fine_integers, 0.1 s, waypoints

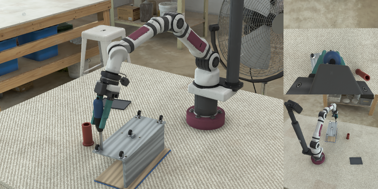R 597 -71 232, 42 -5 -90, -11 -99 0, 32. Camera 1475 824 887, -71 -57 -41, -61 79 -3
59671,-7067,23211,30372,-1737,6802,3239

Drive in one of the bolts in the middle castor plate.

58969,-6979,25211,30486,-1761,6577,34
